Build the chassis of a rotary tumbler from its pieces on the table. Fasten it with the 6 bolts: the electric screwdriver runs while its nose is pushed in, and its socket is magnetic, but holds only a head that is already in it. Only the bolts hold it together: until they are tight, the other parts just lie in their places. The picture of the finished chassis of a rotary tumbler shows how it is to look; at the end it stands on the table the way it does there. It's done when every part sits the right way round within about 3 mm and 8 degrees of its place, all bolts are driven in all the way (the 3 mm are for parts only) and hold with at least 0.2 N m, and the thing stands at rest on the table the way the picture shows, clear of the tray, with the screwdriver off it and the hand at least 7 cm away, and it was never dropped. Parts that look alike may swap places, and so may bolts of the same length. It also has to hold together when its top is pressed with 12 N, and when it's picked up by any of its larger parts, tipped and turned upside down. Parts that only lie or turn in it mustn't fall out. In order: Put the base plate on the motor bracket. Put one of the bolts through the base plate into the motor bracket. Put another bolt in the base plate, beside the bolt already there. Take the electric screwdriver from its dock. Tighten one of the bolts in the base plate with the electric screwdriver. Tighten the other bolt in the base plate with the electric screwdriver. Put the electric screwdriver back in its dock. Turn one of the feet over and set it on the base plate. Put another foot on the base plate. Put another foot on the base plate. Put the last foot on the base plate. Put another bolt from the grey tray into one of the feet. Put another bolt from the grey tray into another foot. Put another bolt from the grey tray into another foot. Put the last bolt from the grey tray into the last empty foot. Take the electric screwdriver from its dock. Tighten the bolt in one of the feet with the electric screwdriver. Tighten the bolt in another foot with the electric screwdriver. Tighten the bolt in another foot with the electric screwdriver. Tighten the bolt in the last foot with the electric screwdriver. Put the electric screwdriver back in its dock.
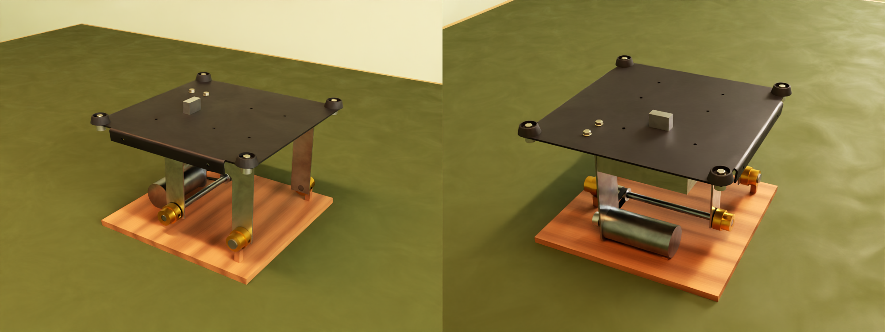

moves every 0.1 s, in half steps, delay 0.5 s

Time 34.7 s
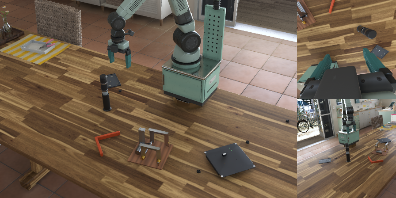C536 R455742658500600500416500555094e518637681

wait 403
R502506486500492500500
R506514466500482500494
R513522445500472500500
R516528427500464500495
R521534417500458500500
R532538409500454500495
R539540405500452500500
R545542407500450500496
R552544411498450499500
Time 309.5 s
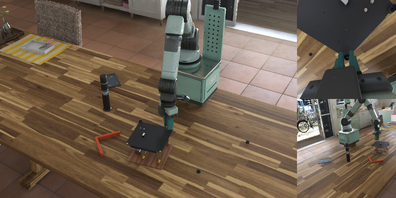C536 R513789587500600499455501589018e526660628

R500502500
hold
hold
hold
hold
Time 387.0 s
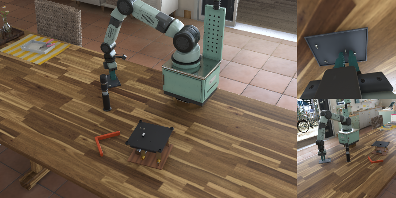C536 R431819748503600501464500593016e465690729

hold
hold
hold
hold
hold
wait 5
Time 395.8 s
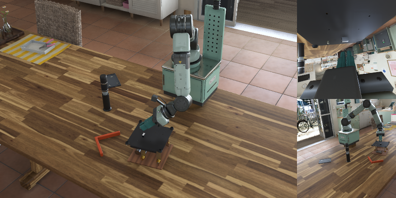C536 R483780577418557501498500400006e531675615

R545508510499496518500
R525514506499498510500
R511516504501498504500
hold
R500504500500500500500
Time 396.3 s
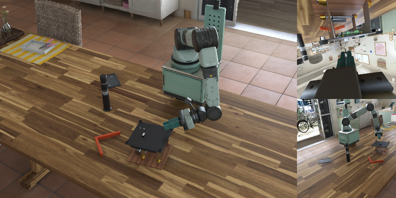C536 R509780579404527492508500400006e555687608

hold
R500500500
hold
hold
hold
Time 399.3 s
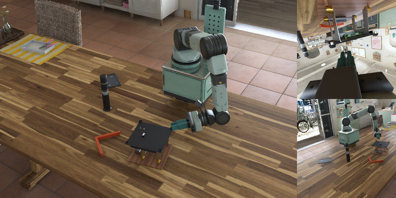C536 R515783581402518490511500401006e562694607

R501510504
R500510500
R498508499
hold
hold
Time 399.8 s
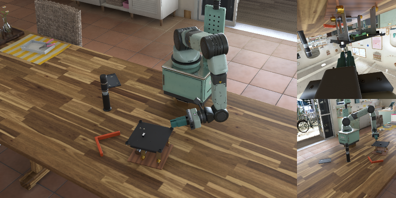C536 R515784588402518489511500401006e563694607

hold
hold
hold
hold
R500502500
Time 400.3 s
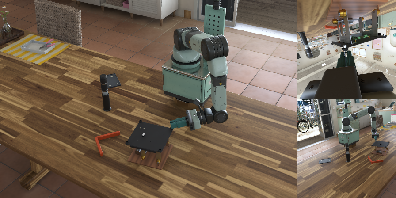C536 R515787589402518490511500401006e564696607

R501504498
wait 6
R500500500500500500514
R500500500500500500505
hold
hold
R502500501500500500504
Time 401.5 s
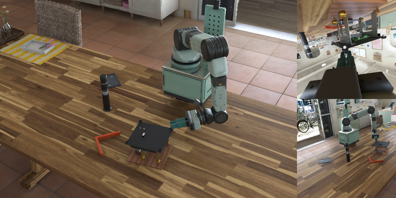C536 R515787588402518490511500401006e564696606

R504490501
R510476501500500500511
R514474502
R518480503
R514488502
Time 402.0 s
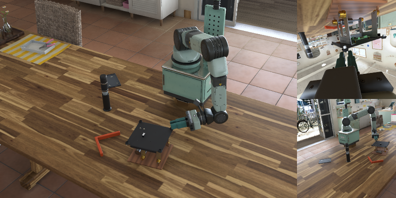C536 R515787588402518490511500401011e564696606

hold
hold
hold
hold
hold
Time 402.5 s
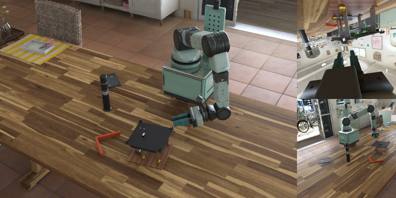C536 R518782589402518490511500401022e565692608

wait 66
R500500500500500500520
R490494497501504498500
R477482493500508492500
R455480488501516484500
R436490485501524475500
R416498481499530468500
R403502481496534465500
R400502484494534465500
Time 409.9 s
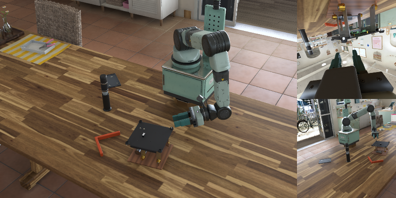C536 R518781589402518491510500400041e564691609

R399500488494534465500
R401500495492534466500
R399500501489532467500
R396500506487532469500e396490533
R397498510484532470500
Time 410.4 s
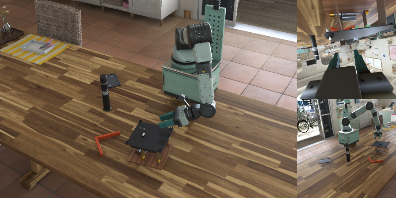C536 R500779585410541512486500401042e544681610

R396498518483534472500
R401496524482538476500
R404498533482542478500
R406498542482548482500
R415502547484550485500
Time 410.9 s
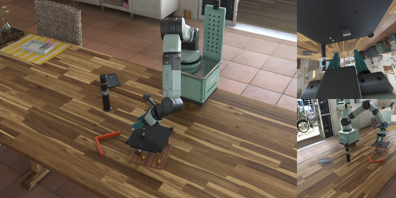C536 R472779584434568532456500410042e517677617

R425502548485552489500
R433500549487554494500
R444500548489554495500
R447500549490556497500
R449500551490556497500
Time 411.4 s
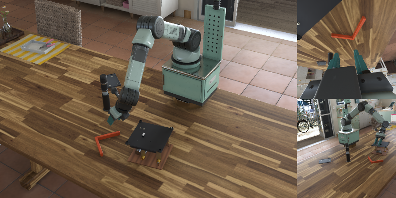C536 R445778591465585539426500433042e493679628

R453500552490556499500
R456500556491556501500
R457500558491556501500
R457500558491556501500
R457500558491556503500
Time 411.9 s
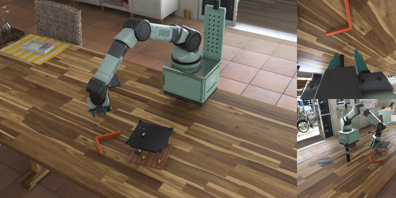C536 R428778605491592539403500477042e479685637

R459498559491556503500
R463498558493554504500
R464500564492556506500e475498553
R466500563494556506500
R467498565494556506500
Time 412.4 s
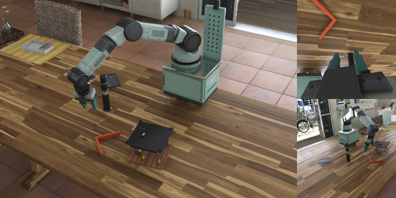C536 R416778620509595530404500530042e469689647

R469498566494556506500
R469498566495554509500
R471500568497556510500
R473500567497554510500
R475500570497554510500
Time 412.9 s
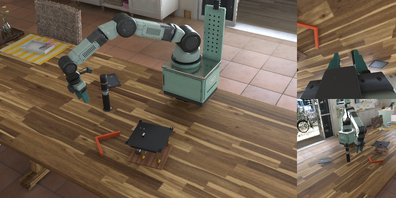C536 R406778636517597516433500574042e463689660

R476502570500556508500
R480504571500556508500
R484506573501556509500
R488508574502554507500
R494512575503554505500
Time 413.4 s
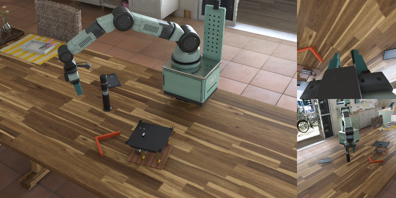C536 R398778655514599503479500598042e461685672

R499514577503556505500
R506516577501556504500
R510518578501554502500
R513524579502554501500
R520530577502556501500
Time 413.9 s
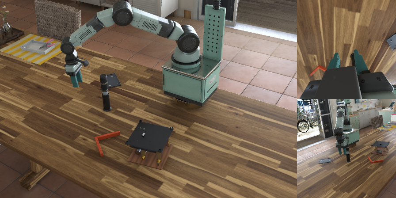C536 R393779674507600498531500595042e461682680

R523532576502556501500
R518522556500542500500
R509510526500520500500
R501500504
hold
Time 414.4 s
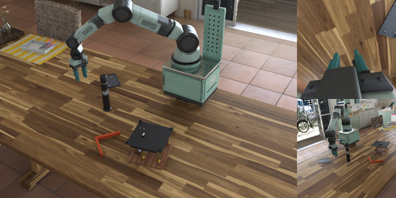C536 R395784696502600497575500566042e461681688

hold
hold
R504504507500506500500
R514514536500528500500
R525524562500548500500
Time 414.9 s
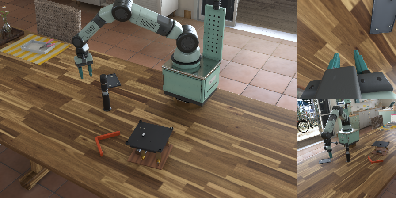C536 R398789707501600497591500541042e460681692

R530528572500556500500
R533530571500556500500
R535530569500558500500
R536530566500556500500e500506534
R539530564500558500500
R540528562500556500500
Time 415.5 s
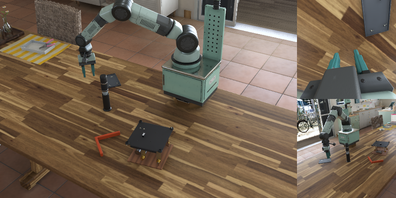C536 R402792716500600496598500518042e460682694

R542528561500556500500
R545528560502556501500
R542526553502550501500
R538524545500542500500
R531524537500534500500
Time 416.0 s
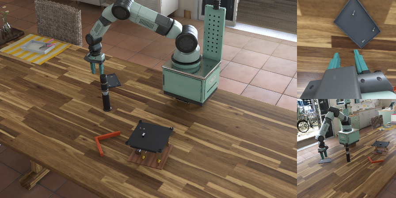C536 R412801734498600496594500465042e460684703

R522526525500526500500
R512524514500514500500
R505522506500506500500
hold
hold
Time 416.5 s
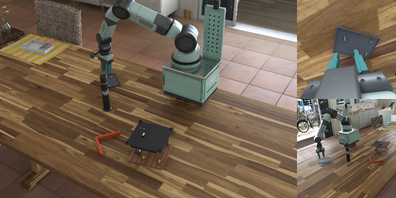C536 R423808748497600498568501426042e460686710

R500500500
hold
hold
hold
hold
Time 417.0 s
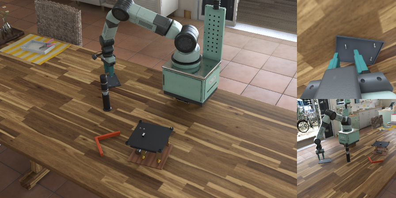C536 R425813751496600498560501420042e459690713

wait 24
R500504500500500500477
R500508500
R500512500
R500516500
R500516500
R500514500
R500512500
R501512498
R501510498
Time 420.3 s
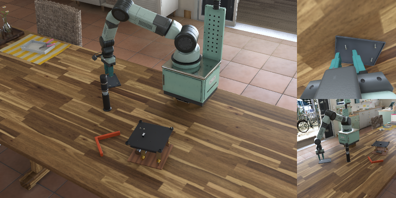C536 R425814751497600498560501420027e459691713

R500510500
R500508500
hold
R498502499
hold
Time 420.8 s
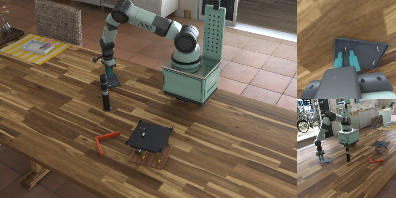C536 R425818751497600498560501420019e458694714

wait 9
R500502500500500500481
hold
hold
hold
hold
hold
hold
